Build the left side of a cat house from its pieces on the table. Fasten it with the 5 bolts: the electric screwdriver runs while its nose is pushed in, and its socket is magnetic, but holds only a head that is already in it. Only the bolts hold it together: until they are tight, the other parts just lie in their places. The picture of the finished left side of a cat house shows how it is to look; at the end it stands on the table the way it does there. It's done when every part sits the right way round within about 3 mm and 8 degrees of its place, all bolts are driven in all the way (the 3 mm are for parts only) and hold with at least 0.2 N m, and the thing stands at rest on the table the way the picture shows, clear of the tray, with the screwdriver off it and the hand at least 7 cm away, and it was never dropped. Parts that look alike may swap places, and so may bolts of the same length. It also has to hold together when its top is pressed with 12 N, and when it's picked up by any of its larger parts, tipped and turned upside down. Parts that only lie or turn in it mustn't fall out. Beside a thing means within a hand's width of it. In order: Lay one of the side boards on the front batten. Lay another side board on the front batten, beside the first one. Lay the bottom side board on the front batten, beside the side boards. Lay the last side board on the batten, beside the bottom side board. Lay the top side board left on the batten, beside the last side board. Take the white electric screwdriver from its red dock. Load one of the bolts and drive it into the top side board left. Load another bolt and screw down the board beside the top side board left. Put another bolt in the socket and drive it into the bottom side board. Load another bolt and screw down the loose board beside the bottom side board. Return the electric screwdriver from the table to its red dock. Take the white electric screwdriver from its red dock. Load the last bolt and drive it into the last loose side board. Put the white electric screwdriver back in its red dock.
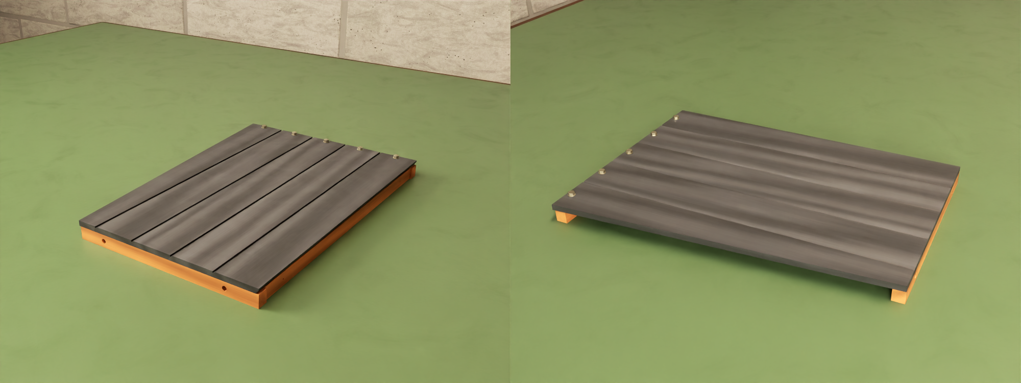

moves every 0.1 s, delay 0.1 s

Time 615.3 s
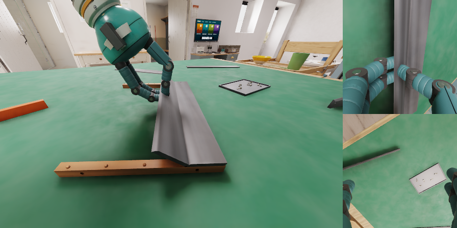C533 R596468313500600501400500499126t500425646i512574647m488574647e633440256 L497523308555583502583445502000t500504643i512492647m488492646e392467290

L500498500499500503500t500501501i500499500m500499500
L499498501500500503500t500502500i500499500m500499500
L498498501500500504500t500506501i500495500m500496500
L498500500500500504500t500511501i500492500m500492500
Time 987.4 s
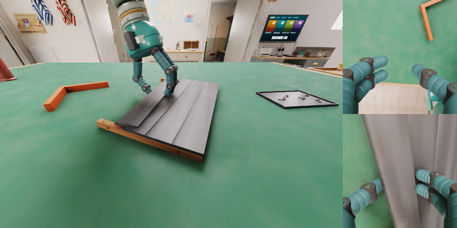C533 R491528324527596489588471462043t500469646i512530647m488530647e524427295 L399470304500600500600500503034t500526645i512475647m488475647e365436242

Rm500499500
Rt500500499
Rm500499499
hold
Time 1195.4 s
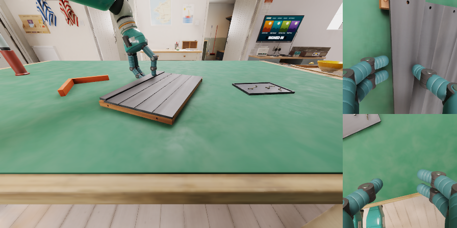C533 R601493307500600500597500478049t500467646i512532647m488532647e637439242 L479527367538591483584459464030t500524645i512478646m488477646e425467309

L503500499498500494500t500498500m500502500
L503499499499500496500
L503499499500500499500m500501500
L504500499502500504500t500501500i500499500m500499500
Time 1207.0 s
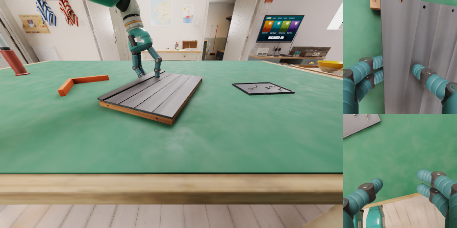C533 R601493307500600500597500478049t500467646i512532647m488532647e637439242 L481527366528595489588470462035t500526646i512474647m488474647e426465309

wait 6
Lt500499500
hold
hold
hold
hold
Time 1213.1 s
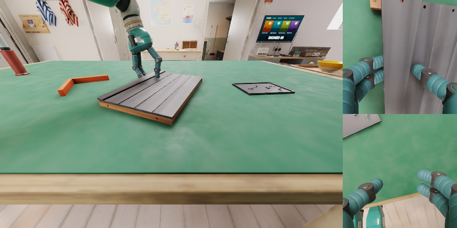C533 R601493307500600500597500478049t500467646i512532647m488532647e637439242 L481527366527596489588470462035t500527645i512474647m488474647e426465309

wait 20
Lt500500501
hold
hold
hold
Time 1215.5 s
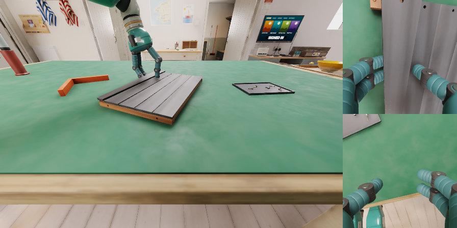C533 R601493307500600500597500478049t500467646i512532647m488532647e637439242 L481527366527596489588470462035t500527646i512474647m488474647e426465309

hold
hold
hold
Lt500500499
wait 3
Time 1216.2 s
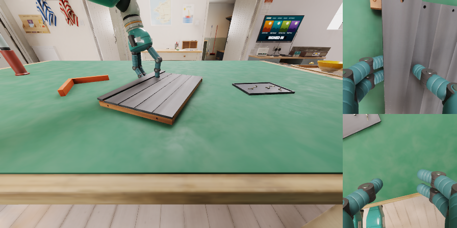C533 R601493307500600500597500478049t500467646i512532647m488532647e637439242 L481527366527596489588470462035t500527645i512474647m488474647e426465309

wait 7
Lt500500501
hold
hold
hold
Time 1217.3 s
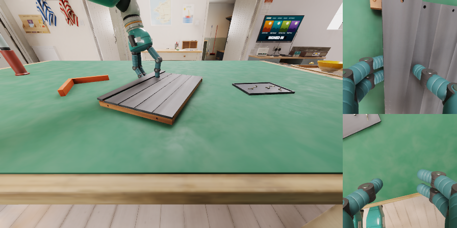C533 R601493307500600500597500478049t500467646i512532647m488532647e637439242 L481527366527596489588470462035t500527646i512474647m488474647e426465309

hold
L500501500499500500500t500498500i500502500m500501500
L499501500499500499500
hold
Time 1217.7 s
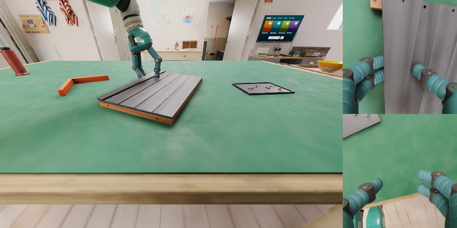C533 R601493307500600500597500478049t500467646i512532647m488532647e637439242 L482527366528595488587469462034t500526646i512475647m488475647e426465309

hold
L499501501500500500500
Lt500498499
hold
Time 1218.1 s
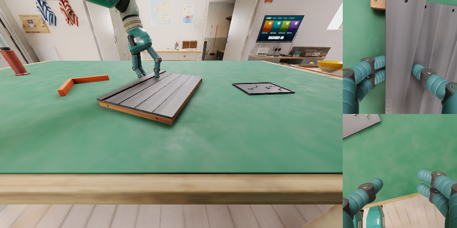C533 R601493307500600500597500478049t500467646i512532647m488532647e637439242 L481527366529595488587469463033t500526646i512476647m488475647e426465309

L500501500
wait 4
L500501500
hold
L500502500
Lt500498500
L500500500
hold
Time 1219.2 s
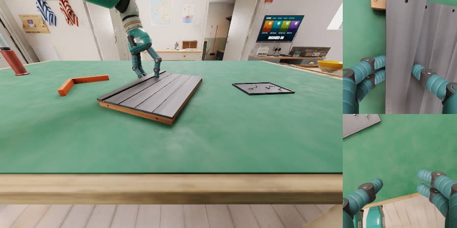C533 R601493307500600500597500478049t500467646i512532647m488532647e637439242 L481528366529595488587469463033t500526645i512476647m488475647e426465309

hold
hold
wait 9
Lt500499499
hold
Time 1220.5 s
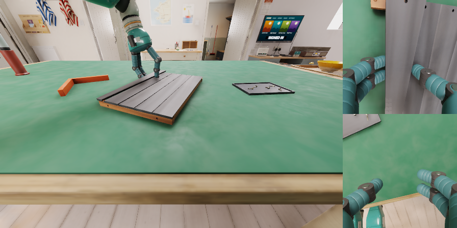C533 R601493307500600500597500478049t500467646i512532647m488532647e637439242 L481527366529595488587469463032t500525645i512476647m488475647e426465309

L499500501
L498500501
L498500501
hold
L498500500t500500501
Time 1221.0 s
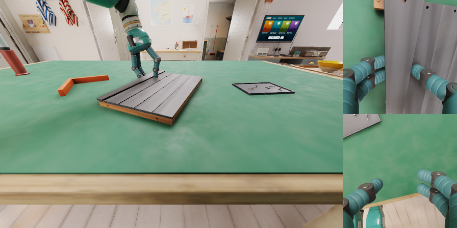C533 R601493307500600500597500478049t500467646i512532647m488532647e637439242 L480527366529595488587469462032t500525645i512476647m488475647e426465309

L498500500
L498500501
hold
hold
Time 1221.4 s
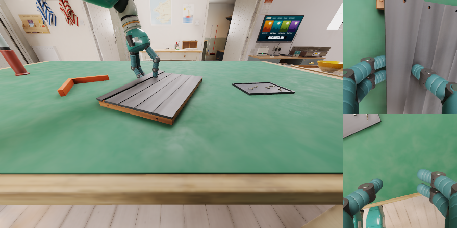C533 R601493307500600500597500478049t500467646i512532647m488532647e637439242 L480527366529595488587469462033t500525646i512476647m488475647e426465309

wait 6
Lt500500499
hold
hold
hold
hold
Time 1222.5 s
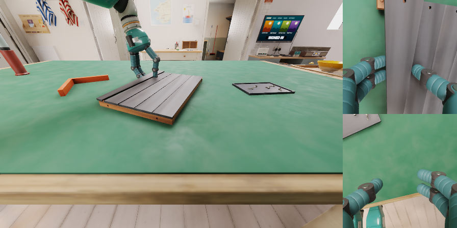C533 R601493307500600500597500478049t500467646i512532647m488532647e637439242 L480527366529595488587469463033t500526645i512476647m488475647e426465309

hold
hold
hold
Lt500500501
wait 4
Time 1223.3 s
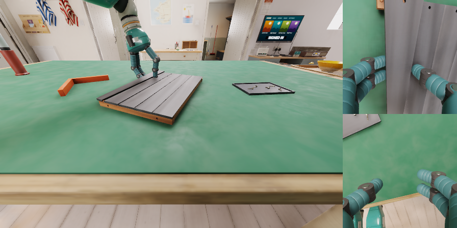C533 R601493307500600500597500478049t500467646i512532647m488532647e637439242 L480527366529595488587469463033t500525646i512476647m488475647e426465309

hold
hold
hold
hold
Lt500500499
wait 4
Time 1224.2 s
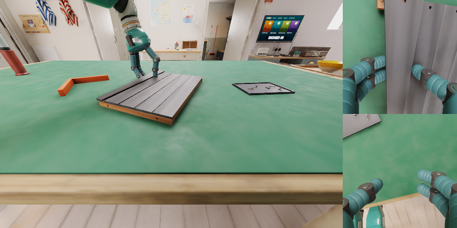C533 R601493307500600500597500478049t500467646i512532647m488532647e637439242 L480527366529595488587469463033t500526645i512476647m488475647e426465309

Lt500500501
hold
hold
hold
hold
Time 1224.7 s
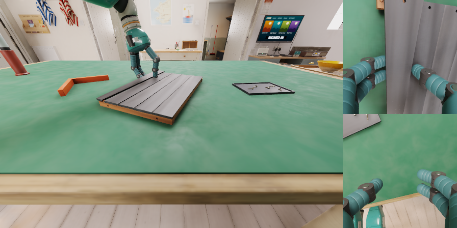C533 R601493307500600500597500478049t500467646i512532647m488532647e637439242 L480527366529595488587469463033t500525646i512476647m488475647e426465309

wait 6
Lt500500499
hold
hold
hold
Lt500500501
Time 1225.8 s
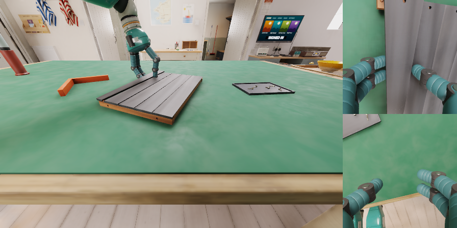C533 R601493307500600500597500478049t500467646i512532647m488532647e637439242 L480527366529595488587469463033t500525645i512476647m488475647e426465309

hold
hold
hold
hold
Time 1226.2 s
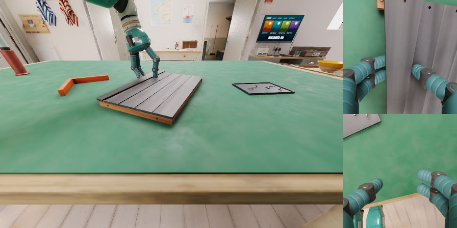C533 R601493307500600500597500478049t500467646i512532647m488532647e637439242 L480527366529595488587469463032t500525646i512476647m488475647e426465309

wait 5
Lt500500499
hold
hold
hold
Lt500500501
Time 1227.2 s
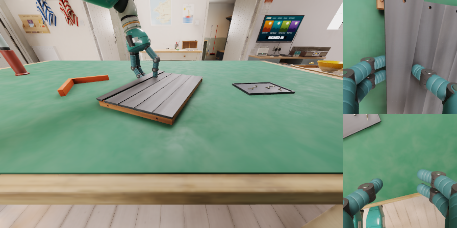C533 R601493307500600500597500478049t500467646i512532647m488532647e637439242 L480527366529595488587469463033t500525645i512476647m488475647e426465309

hold
hold
hold
hold
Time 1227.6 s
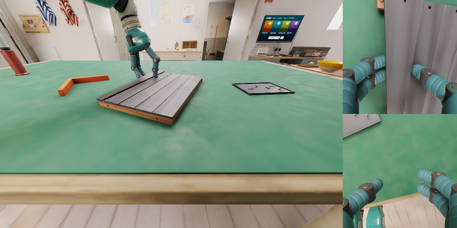C533 R601493307500600500597500478049t500467646i512532647m488532647e637439242 L480527366529595488587469463032t500525646i512476647m488475647e426465309

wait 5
Lt500500499
hold
hold
hold
Lt500500501
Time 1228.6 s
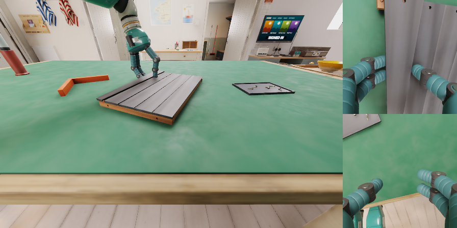C533 R601493307500600500597500478049t500467646i512532647m488532647e637439242 L480527366529595488587469463033t500525645i512476647m488475647e426465309

hold
hold
hold
hold
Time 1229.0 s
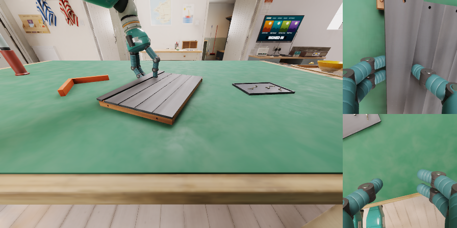C533 R601493307500600500597500478049t500467646i512532647m488532647e637439242 L480527366529595488587469463032t500525646i512476647m488475647e426465309

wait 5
Lt500500499
hold
hold
hold
hold
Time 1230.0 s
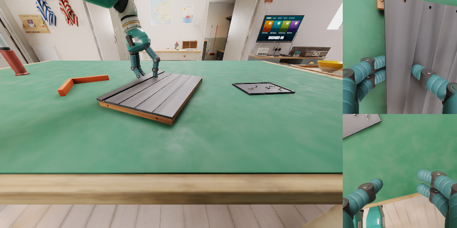C533 R601493307500600500597500478049t500467646i512532647m488532647e637439242 L480527366529595488587469463033t500525645i512476647m488475647e426465309

Lt500500501
hold
hold
hold
hold
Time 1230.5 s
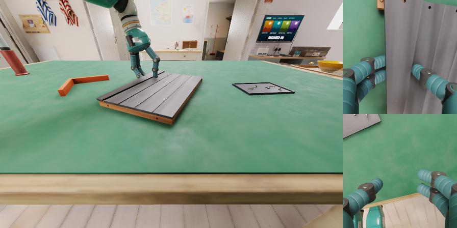C533 R601493307500600500597500478049t500467646i512532647m488532647e637439242 L480527366529595488587469463032t500525646i512476647m488475647e426465309

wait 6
Lt500500499
hold
hold
hold
Lt500500501
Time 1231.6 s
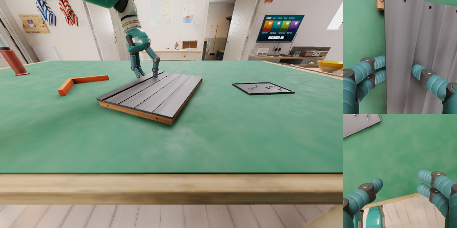C533 R601493307500600500597500478049t500467646i512532647m488532647e637439242 L480527366529595488587469463033t500525645i512476647m488475647e426465309

hold
L499500500
L498501501500499500500
L497501501
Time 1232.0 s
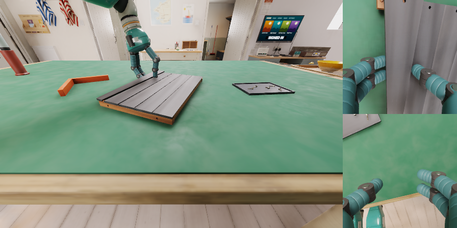C533 R601493307500600500597500478049t500467646i512532647m488532647e637439242 L480527366529595488587469463033t500526646i512476647m488475647e426465309

L497501501500499500500
L497501500500499500500
Lt500499499
L498500500500499500500t500498499
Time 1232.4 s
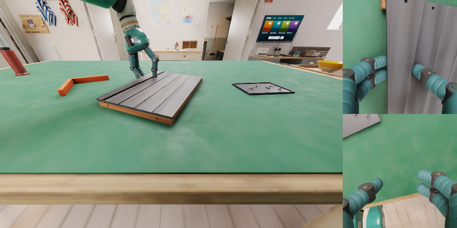C533 R601493307500600500597500478049t500467646i512532647m488532647e637439242 L478527367529595488588469464034t500527646i512476647m488475647e424465309

L498500501
hold
L500500500
hold
